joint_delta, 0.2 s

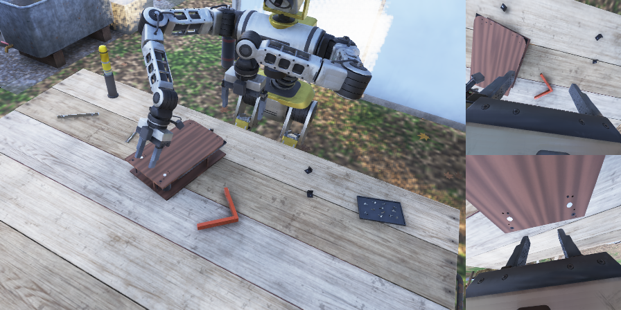R joints 103 30 -124 84 -107 53 76, 608 -201 122, 50 -10 -86, 21 98 0, 56. L joints 103 20 -83 97 -76 100 -101, 403 33 286, 0 0 -100, 0 100 0, 110. Torso joints 376. Base. Camera 1190 372 921, -65 -30 -70, -46 88 6

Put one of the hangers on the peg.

R515511500536494516518500 B500500500
